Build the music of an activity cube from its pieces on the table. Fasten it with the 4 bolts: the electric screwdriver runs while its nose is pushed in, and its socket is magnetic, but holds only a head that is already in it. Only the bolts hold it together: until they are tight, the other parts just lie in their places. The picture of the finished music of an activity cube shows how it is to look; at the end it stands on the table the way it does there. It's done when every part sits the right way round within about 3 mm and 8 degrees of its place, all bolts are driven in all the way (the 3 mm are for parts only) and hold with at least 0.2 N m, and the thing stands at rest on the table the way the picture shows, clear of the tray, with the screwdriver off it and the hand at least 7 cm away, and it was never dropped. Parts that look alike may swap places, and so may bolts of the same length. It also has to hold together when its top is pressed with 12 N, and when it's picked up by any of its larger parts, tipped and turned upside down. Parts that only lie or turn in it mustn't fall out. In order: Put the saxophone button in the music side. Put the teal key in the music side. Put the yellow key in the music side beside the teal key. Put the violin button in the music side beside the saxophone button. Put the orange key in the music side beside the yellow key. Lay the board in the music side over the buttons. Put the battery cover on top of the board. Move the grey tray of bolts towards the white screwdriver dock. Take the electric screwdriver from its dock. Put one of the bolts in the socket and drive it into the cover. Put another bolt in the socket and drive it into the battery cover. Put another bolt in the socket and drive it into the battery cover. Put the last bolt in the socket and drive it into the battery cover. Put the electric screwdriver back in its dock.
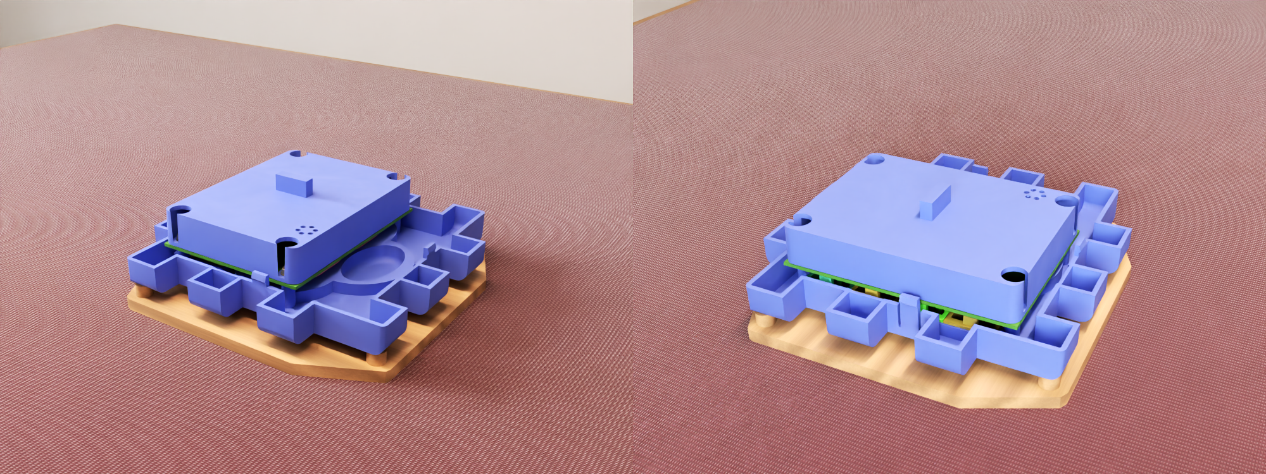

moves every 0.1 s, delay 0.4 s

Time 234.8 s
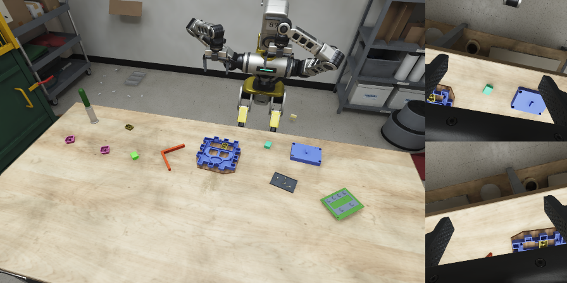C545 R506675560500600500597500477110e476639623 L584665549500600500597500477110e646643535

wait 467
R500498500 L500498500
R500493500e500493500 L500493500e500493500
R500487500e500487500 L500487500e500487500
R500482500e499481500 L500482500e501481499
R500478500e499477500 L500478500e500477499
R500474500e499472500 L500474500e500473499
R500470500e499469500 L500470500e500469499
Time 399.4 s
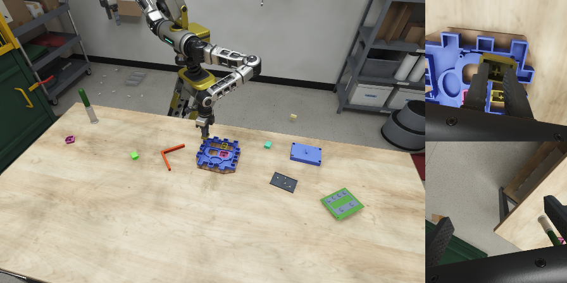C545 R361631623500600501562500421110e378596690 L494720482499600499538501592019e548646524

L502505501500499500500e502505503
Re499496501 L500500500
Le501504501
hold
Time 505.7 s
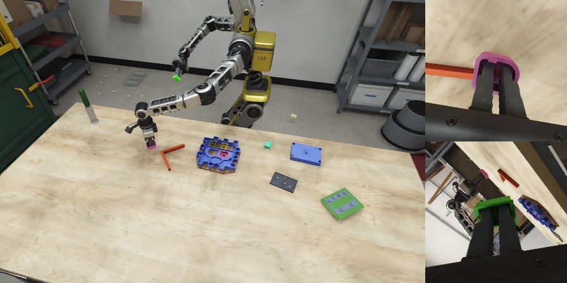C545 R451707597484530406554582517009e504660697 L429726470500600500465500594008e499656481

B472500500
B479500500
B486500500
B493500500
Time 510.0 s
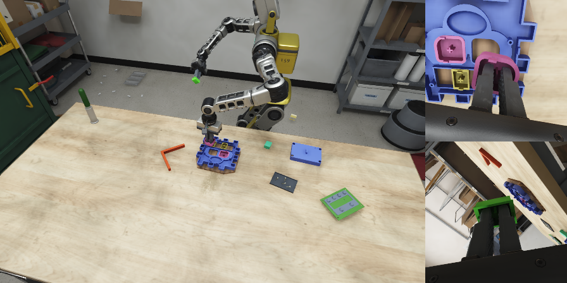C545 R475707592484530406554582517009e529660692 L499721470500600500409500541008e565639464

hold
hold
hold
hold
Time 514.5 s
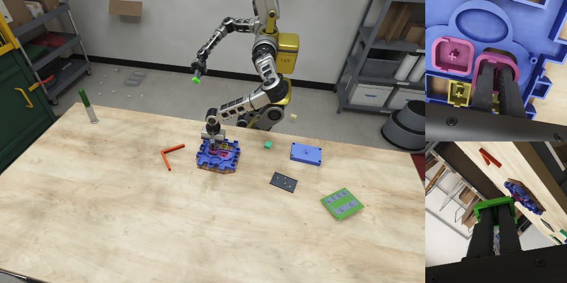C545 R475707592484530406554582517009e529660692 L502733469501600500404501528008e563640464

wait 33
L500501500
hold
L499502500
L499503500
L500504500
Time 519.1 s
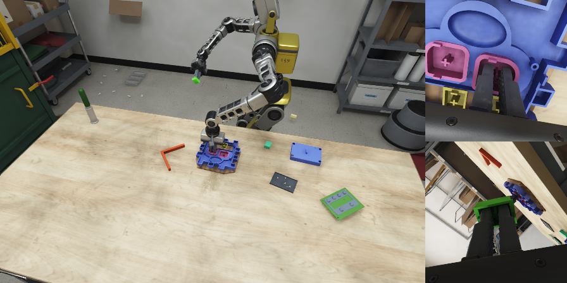C545 R475707592484530406554582517009e529660692 L501737469501600500404501528008e560641464

hold
hold
hold
hold
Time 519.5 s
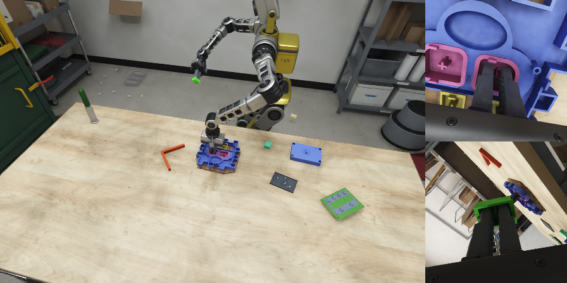C545 R475707592484530406554582517009e529660692 L501739469501600500404501528008e559641464

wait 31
L500501500500500500514
L500501500500500500505
hold
hold
hold
hold
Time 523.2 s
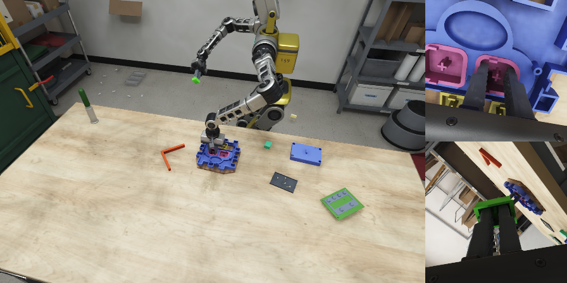C545 R475707592484530406554582517009e529660692 L502739469501600500404501528015e559641464

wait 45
L500499500
L500497500
L500493500
L500487500
L499482500
L499479501
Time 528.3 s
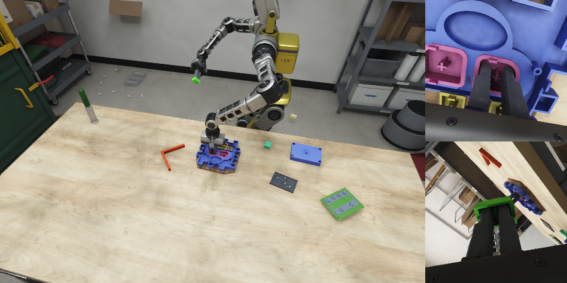C545 R475707592484530406554582517009e529660692 L501739469501600500404501528013e559641464

L500477500e512498500
L499475500
L499475500
L500477500
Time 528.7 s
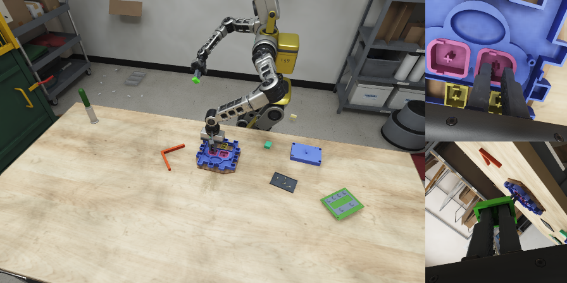C545 R475707592484530406554582517009e529660692 L501732469500600500404500528013e563639464

L501481500
L500487501
L500493500
hold
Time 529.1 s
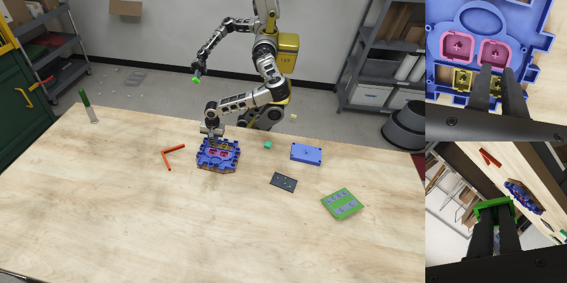C545 R475707592484530406554582517009e529660692 L501721469501600500404501528013e567638464

hold
L500500500
hold
hold
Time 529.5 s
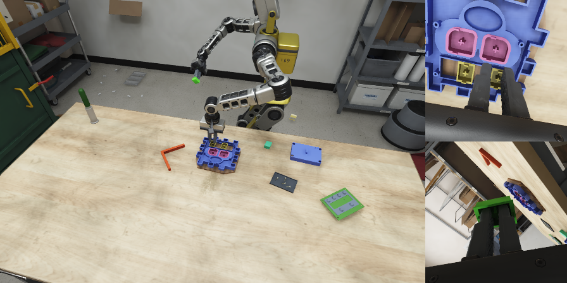C545 R475707592484530406554582517009e529660692 L501717469501600500404501528013e569637464

R500500501 L499500501 B500500495
R500500505500501500500 L494500504500502500500 B500500484
R500500513500503500500 L487500509500504500500 B500500473
R501500515500504500500 L485500512500503500500 B500500473
R501500506 L493500506 B499500485
R500500493500498500500 L506500494500499500500 B492500497
R499500486500496500500 L514500487500497500500 B478500501
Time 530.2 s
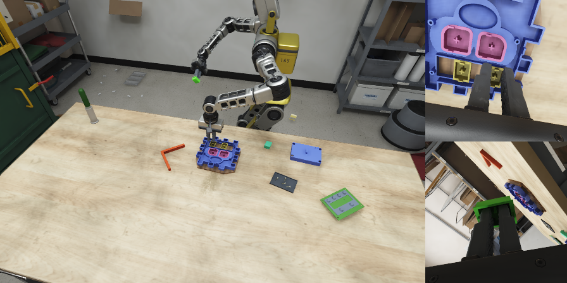C545 R475707595481530407555582516009e531660694 L498717471500600500405500531013e565638465

R500499488 L513500490500497501500 B462500501
R501498494 L508499495 B452500500
R501499498500500500500 L504499498 B451500500
B458500500
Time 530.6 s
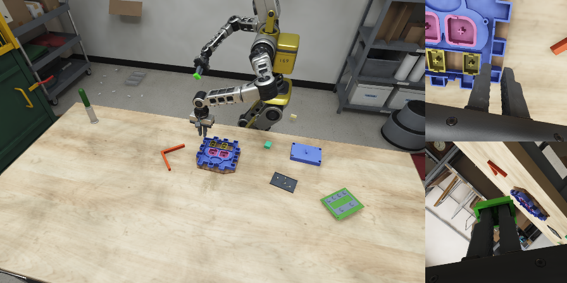C545 R477707603475530408556582512009e539660698 L490717478501600500408501538013e557638466

B471500500
B487500500
R498501500 L499501500 B498500503
R498501498500499500500 L501501498500499499500 B502500509
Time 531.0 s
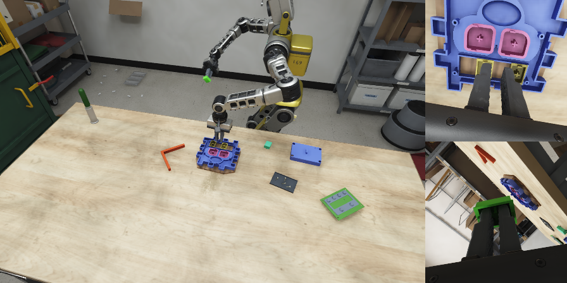C545 R495707595477530408555582513009e555660690 L512717469500600500406500535013e579637460

R499500493500498500500 L507500494500498500500 B502500517
R500499488500497500500 L512500490500497500500e513499501 B500500525
R500500486500496500500 L514500489500496500500 B499500532
R500500487500497500500 L515500490501496500500 B499500539
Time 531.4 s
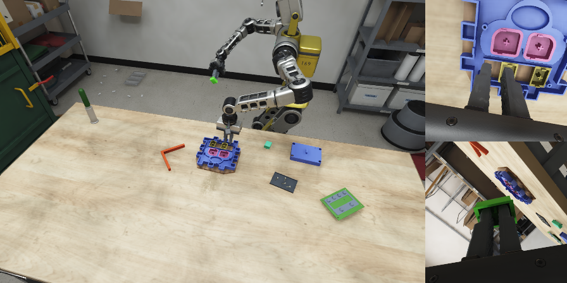C545 R502707592477530407555582513009e563660688 L520717467500600500406500535013e587637458

R500499488500497500500 L515500491500497500500 B500500546
R501500488500497500500 L514500492500497500500 B500500552
R501501489500497500500 L513500494500497500500 B500500557
R503500489500497500500 L513500494500497500500 B500500563
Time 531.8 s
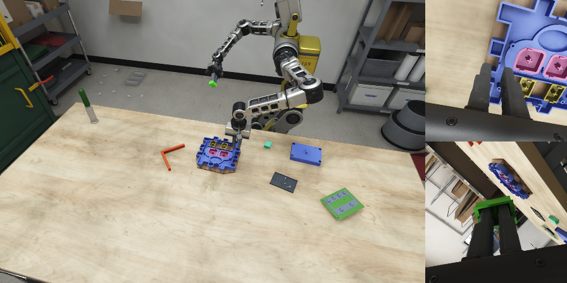C545 R502707577490530405553582521009e548661678 L535717456500600500402500522013e606635457

R502500490500498500500 L512500495500498500500 B500500568
R503500491500498500500 L511500496500498500500 B500500571
R503500493500498500500 L510500498500498500500e507501503 B500500575
R503500494 L509500499500498500500 B500500578
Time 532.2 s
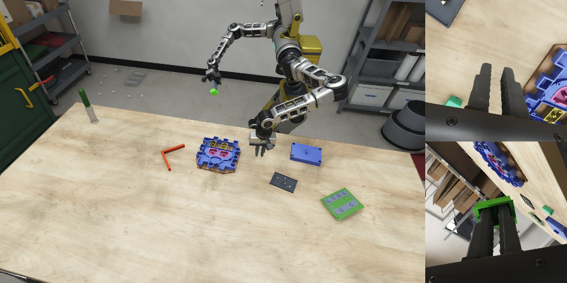C545 R504707557507530405549582530009e536661665 L560717444500600500400500504013e624634459

R503500495500499501500 L508500499 B500500580
R502500496500499500500 L507500499500499500500 B500500582
R502499497500499500500 L505500500 B500500583
R502500498 L503500500500499500500 B500500583
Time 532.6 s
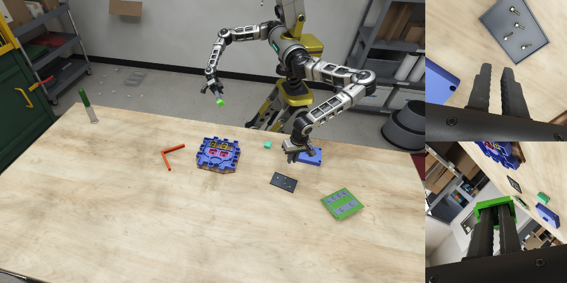C545 R516707527534530411538582542009e516661636 L601717434500600500403500476013e662633469

B500500582
B500500581
R498500501 L499500500 B500500579
R498500501 L497500499 B500500576
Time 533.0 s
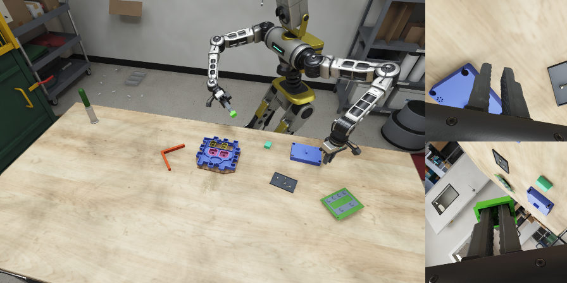C545 R534707503556530423525582551009e506661608 L641717436500600500413500451013e689632486

R497500502500501500500 L495500498500501499500 B500500573
R495500503 L494500497500502499500 B500500570
R494499503500502500500 L493500496500502500500 B500500565
R494499503500502500500 L492500495500502500500 B500500560
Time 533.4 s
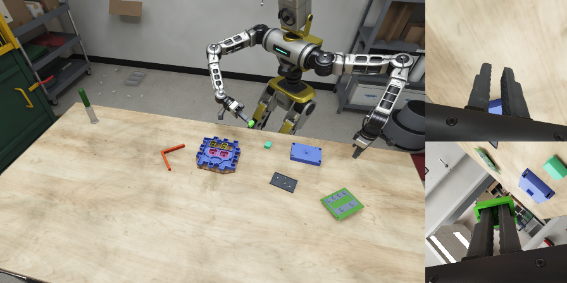C545 R555707486573530439512582555009e503661582 L675717447500600500428500431013e710632507

R492500503500502500500 L491500494500502500500 B500500554
R491500503500502500500 L490500493500502500500 B500500549
R491500503500503500500 L490500492500502500500 B500500542
R490500503500503500500 L489500491500503500500 B500500535
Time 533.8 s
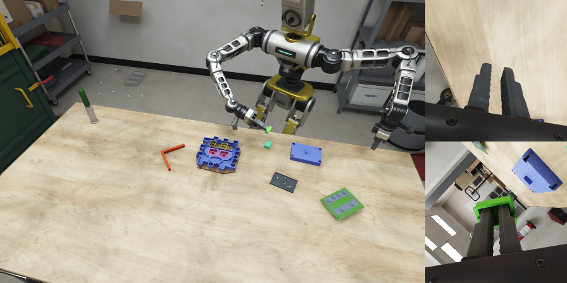C545 R574707477583530454502582557009e503661561 L699717461500600500441500419013e722633525

R489500503500503500500 L488499491500503500500 B500500528
R488500503500503500500 L488500490500503500500 B500500521
R488500504500503500500 L488500489500503500500 B500500514
R487500503500503500500 L487500488500503500500 B500500507
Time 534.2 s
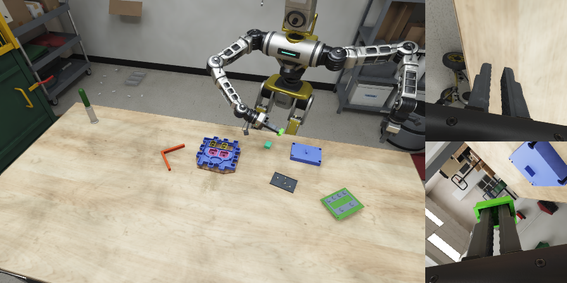C545 R585707474587530462496582557009e504660552 L711717470500600500450500413013e728634534

R488500503500503500500 L487500489500503500500
R490500503500503500500 L489500491500503500500
R493500502 L493500494
R496500501 L497500498500501500500
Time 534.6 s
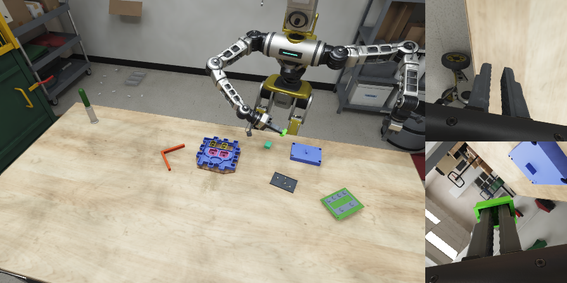C545 R587707473588531463495582557009e502660549 L713717472500600500451500413013e731636536

hold
hold
hold
hold
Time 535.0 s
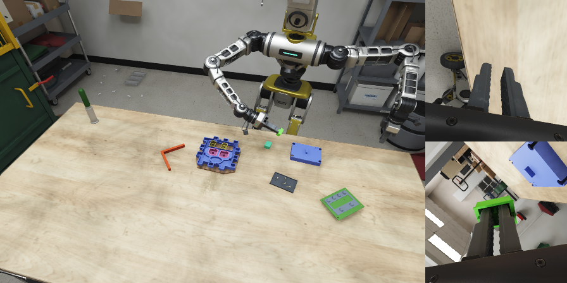C545 R583707474587530461497582557009e500660552 L709717468500600500449500414013e730637532

hold
R500500500
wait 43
R499500500 L499500500500500500539
R495500501 L494500501500502500500
R488500503 L486499502500504500500
R478500505 L474499504500508500500
R469500506 L464499506500512500500
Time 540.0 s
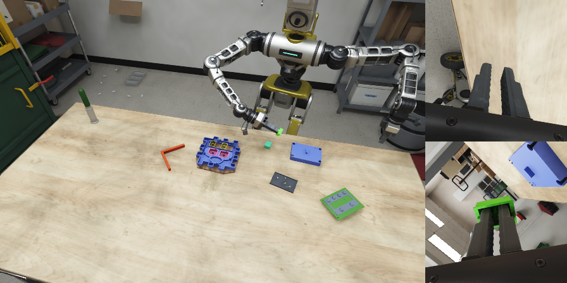C545 R583707474587531461497582557009e500660552 L709717468500600500448500414015e730637533

R461501507 L457499508500516500500
R457501508 L453500508500517500500
R454500509 L451499507500516500500
R453499509 L450498506500515500500
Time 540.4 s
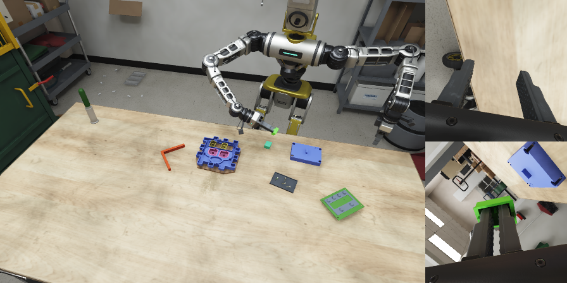C545 R576707476587531461497582557009e498660554 L701717470500600500441500420052e730637531

R453500509 L452499505500515500500
R454501508 L453501505500514500500
R458501507e496497508 L452502506500514500500
R464500507 L451502508501513501500
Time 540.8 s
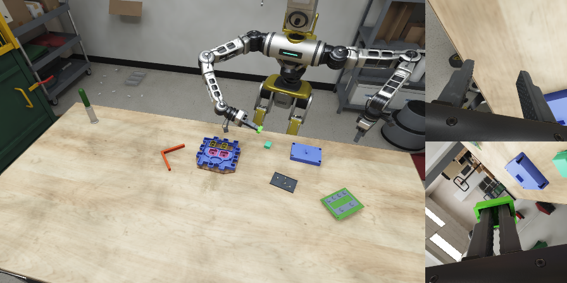C545 R554707480587530461497582557009e492658565 L677716473500600500421500439052e728641521

R473499505 L451502509500513501500
R483500504 L452502510500512500500e471516464
R492501502 L452502509500512500500
L451503508500512500500
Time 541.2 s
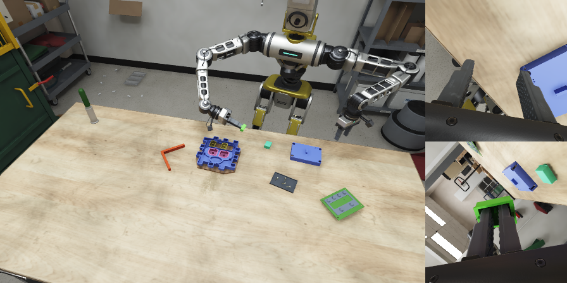C545 R535707483587530461497582557009e490657569 L656717476500600500410500457052e720650506

L451505509500512500500
L451504507500512500500e455515471
L451503507500513501500
L452501507500513501500
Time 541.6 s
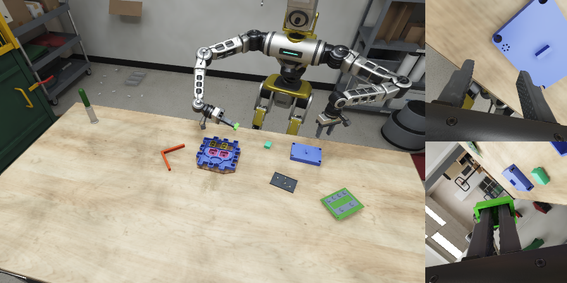C545 R531707484587530461497582557009e490657570 L635718480500600500403500474052e706658490

L453502507500513500500
L453503507500513500500
R499500500 L453504508500514500500
L453504509500515501500
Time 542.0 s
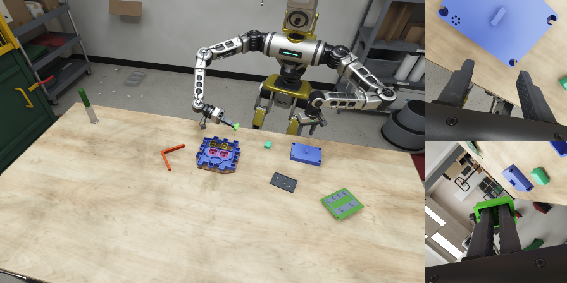C545 R531707484587530461497582557009e489657570 L616719483500600500400500491052e690663481

L455505508500517501500e455501496
L457506506500518501500
L460509505500520500500
L465511504500520500500
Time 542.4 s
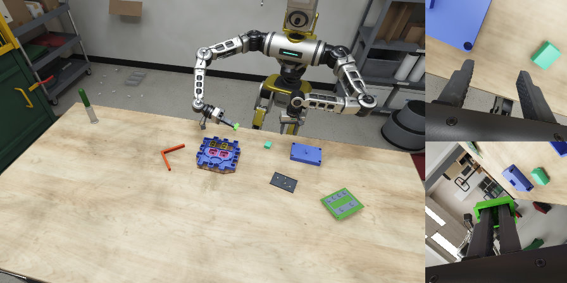C545 R530707484587531461497582557009e489657570 L595721486501600500401501512052e669667475

L475510504500516501500
L485507504499511501500
L493504502499506501500
hold
